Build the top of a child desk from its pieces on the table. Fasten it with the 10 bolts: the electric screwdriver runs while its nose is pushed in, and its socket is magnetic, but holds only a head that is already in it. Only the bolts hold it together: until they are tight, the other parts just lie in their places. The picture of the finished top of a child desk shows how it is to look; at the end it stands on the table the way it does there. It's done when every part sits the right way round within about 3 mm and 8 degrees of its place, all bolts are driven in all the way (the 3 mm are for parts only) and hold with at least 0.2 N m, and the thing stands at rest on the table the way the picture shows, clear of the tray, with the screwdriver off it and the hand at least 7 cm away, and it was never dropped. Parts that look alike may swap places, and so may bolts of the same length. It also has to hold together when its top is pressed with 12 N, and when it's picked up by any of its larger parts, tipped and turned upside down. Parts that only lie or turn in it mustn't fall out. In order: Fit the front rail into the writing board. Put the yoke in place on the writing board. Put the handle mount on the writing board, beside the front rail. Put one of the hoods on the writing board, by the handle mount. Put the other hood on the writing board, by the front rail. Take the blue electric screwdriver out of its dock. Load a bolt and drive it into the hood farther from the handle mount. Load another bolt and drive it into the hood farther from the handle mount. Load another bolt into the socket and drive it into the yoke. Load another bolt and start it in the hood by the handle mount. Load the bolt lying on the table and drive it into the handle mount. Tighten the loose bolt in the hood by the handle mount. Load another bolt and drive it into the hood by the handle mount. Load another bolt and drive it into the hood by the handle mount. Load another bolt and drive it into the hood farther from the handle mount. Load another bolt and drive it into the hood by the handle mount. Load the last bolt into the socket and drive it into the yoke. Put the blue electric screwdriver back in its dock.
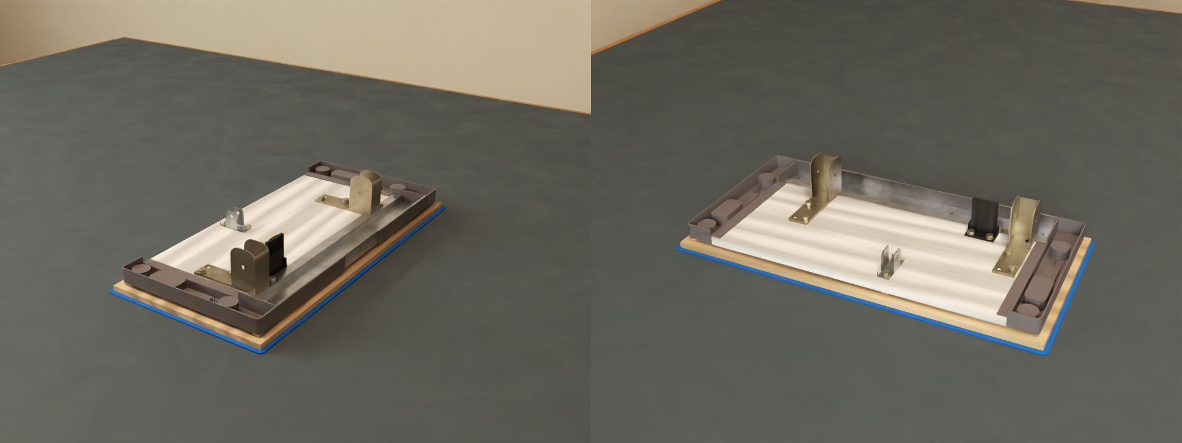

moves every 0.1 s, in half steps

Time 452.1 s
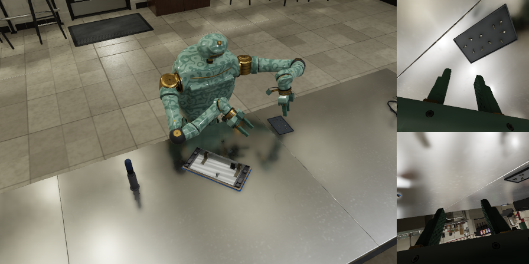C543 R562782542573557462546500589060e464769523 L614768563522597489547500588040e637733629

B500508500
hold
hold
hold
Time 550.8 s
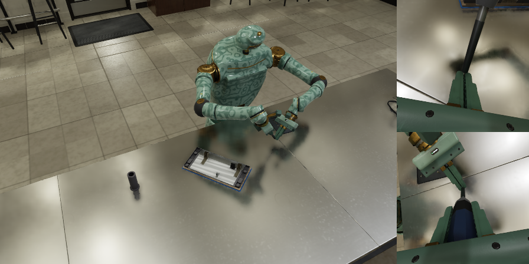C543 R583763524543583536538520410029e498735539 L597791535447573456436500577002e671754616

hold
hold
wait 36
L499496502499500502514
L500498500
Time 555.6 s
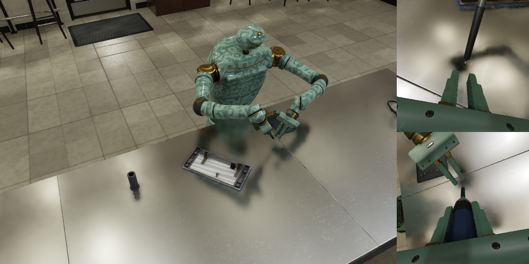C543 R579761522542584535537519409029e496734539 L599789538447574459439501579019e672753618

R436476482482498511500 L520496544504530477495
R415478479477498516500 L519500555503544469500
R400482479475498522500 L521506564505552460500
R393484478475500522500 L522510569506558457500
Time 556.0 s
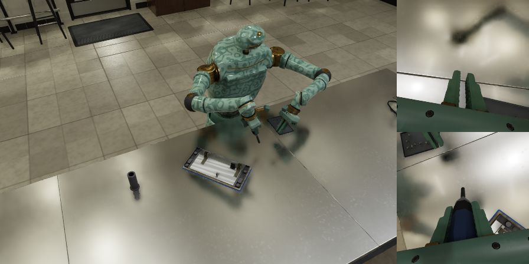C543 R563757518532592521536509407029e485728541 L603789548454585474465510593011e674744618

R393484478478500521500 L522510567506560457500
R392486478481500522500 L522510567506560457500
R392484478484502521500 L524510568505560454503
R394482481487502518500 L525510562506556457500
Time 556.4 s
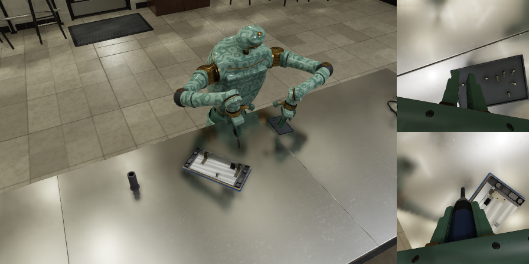C543 R540755512517598507535500406029e472724546 L608792563477597493512510599014e673732616

R394482483488502517500 L524506555506552461496
R395482485491502516500 L520504544505540469500
R394482487492504514500 L513502530503526479500
R396484486492504512500 L508500517500514489500
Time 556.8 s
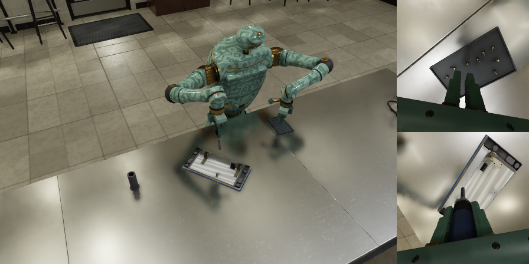C543 R514751508506600498532496405029e461723552 L612793572499600500544500590010e670724615

R404490485494502508500 L503498508502506496500
R422502487498500505500
R443518490500500504500 L500500500
R465534495502500505500
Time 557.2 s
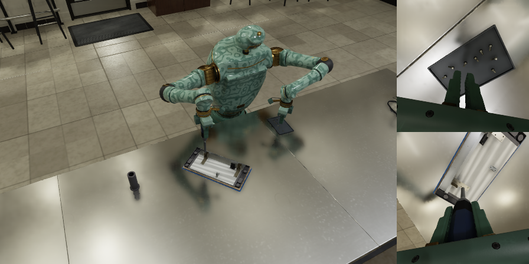C543 R499753506502600497532497405029e453725558 L613793573500600500545500589010e670724614

R486542498505500504500
R497538501
R501526503504500502500
R498510504 L499498502
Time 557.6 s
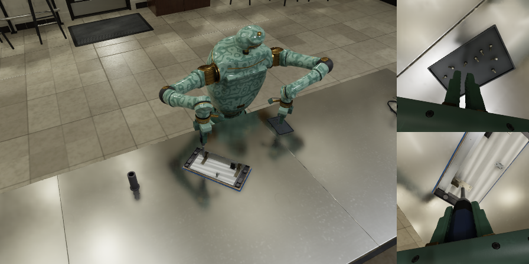C543 R498761506500600500532500405029e452728558 L613793573500600501545500589010e670724614

hold
R499498502
hold
hold
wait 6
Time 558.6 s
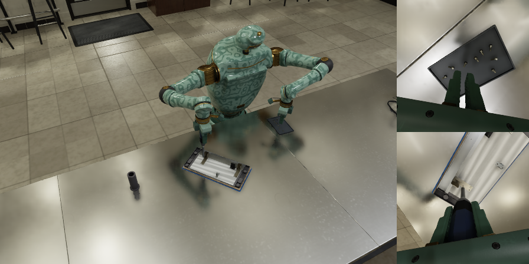C543 R498761506500600500532500405029e452729558 L613793573500600501545500589010e670724614

hold
hold
hold
hold
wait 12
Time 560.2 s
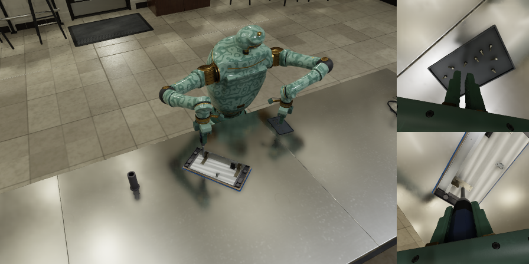C543 R498761506500600500532500405029e452729558 L613793573500600501545500589010e670724614

hold
hold
R501500503 L499504502
R501506503 L499516502
R499512502 L499528502
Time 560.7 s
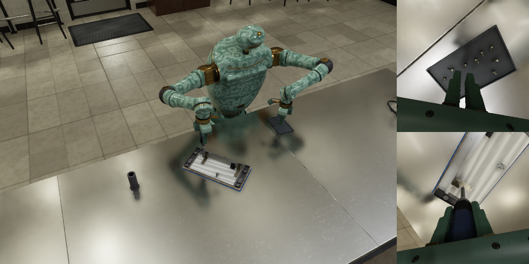C543 R498763506500600500532501405029e452729558 L612795573500600501545499589010e670725614

R500516500 L499536502
R500512500 L499534502
R499506502 L501520503
R499502502 L501508503
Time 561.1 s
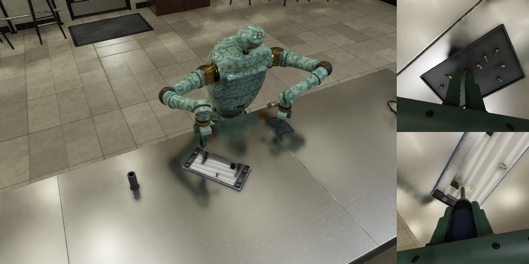C543 R498766506500600500532500405029e452731558 L612802573500600501545499589010e670728613

R500502500 L501502503
R500504500 L499502502
R501504503
hold
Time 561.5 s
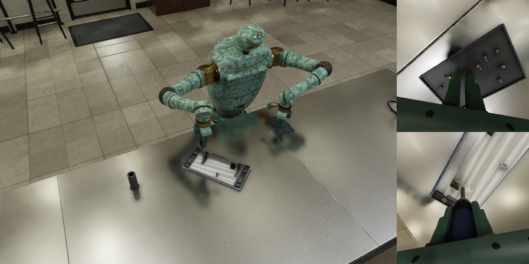C543 R498767506499600500532500405029e452731558 L613802573500600500545500589009e670729613

hold
hold
L501500503500500500491
hold
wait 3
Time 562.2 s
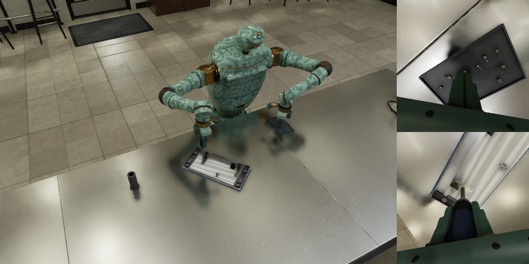C543 R498767506500600500532500405029e451731558 L613802573500600500545500589002e670729613

hold
hold
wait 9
R499500502 L500496500
R499504502 L498492499
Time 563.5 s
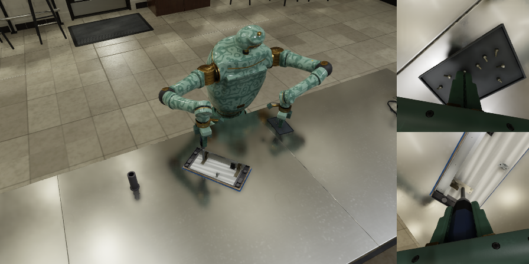C543 R498767506500600500532500405029e451731558 L613802573500600501545499589002e670729613

R499506502 L495486496498496504500
R499510502 L492480488499488508500
R499512502 L488478473498476519500
R499512502 L480482456496462529500
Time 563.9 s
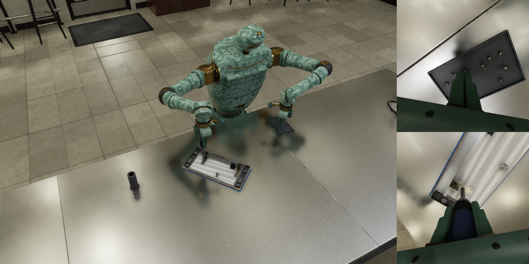C543 R498768506500600500532500405029e451732558 L611799571496600500539502592002e671729614

R500510500 L474484445495450535500
L470486436495444541500
L469486431494442543500
L471488428493440545500
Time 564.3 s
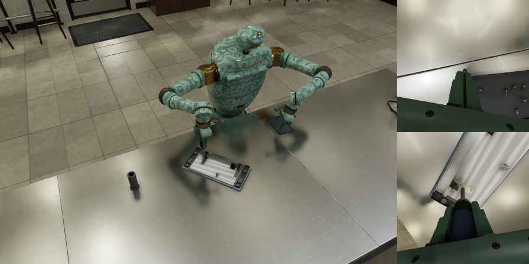C543 R498769506499600500532500405029e451732558 L606795558470595490500510599002e673739616

L470486425495438546500
L473486429494440543500
L476484437494446539500
L481484445493454534500
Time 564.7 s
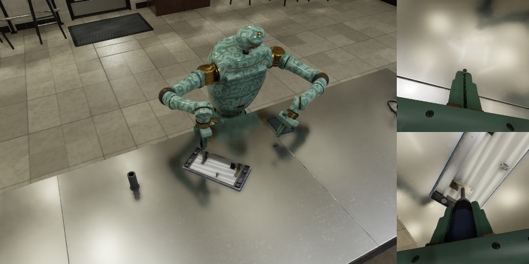C543 R498769506499600500532500405029e451732558 L599792541450580466450505586002e672751617

L485488460496468524500
L488490477497484512500
L492494490498494505500
hold
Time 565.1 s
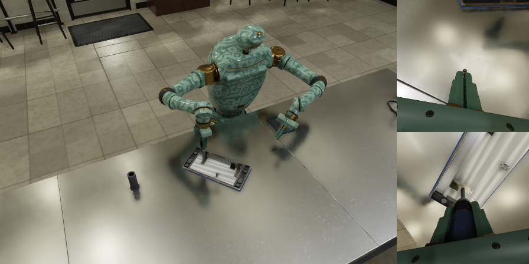C543 R498769506499600500532500405029e451732558 L597790536447573457437500577002e670755617

L500498500500498500500
L500498500
hold
hold
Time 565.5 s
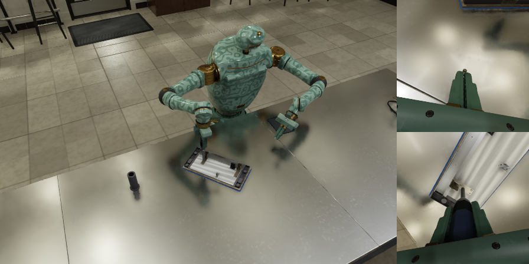C543 R498769506499600500532500405029e451732558 L597790535447572456436500577002e670755617

R499508502
hold
hold
R500508500
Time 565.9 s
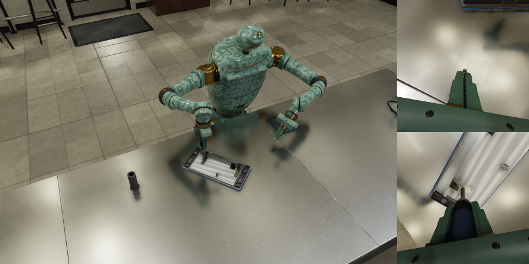C543 R498769506499600500532500405029e451732558 L597790535447573456436500577002e670755617

hold
R499510502
hold
hold
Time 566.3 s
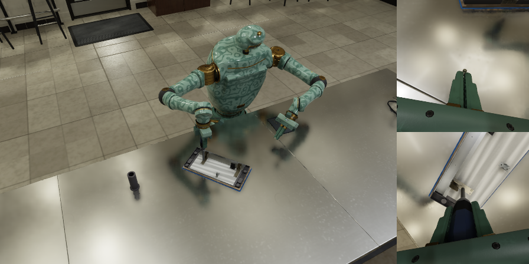C543 R498769506499600500532500405029e451732558 L597790535447573456436500577002e670755617

hold
hold
hold
hold
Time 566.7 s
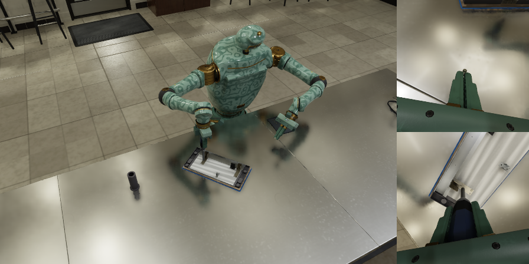C543 R498769506499600500532500405029e451732558 L597790535447573456436500577002e670755617

hold
R500508500
R500510500
R497510501
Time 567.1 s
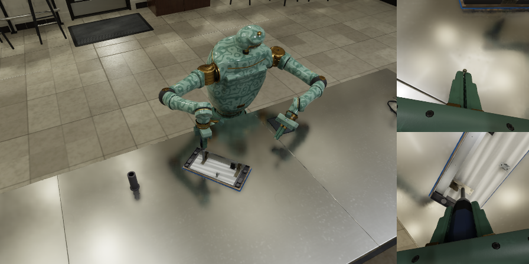C543 R498769506499600500532500405029e451732558 L597790535447573456436500577002e670755617

hold
hold
hold
hold
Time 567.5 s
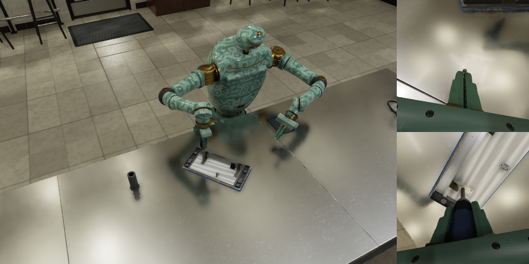C543 R498769506500600500533500406029e451732559 L597790535447573456436500577002e670755617

hold
hold
hold
hold
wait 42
